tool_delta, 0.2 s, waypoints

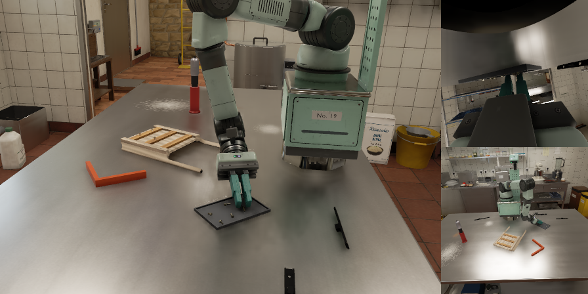R 63 445 810, 14 50 -86, 99 -1 16, 12. Camera 469, 1 36 93, 100 -3 0

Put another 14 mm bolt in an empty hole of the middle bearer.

R503500502
